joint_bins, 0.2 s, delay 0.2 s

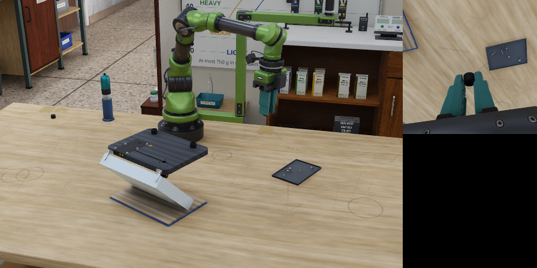R joints -20 34 51 72 -61 107 -29, 296 358 247, 0 -5 -100, -89 46 -2, 17. Camera 1824 575 840, -88 -24 -40, -26 97 -1

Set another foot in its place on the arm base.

137 127 115 126 127 120 156 1
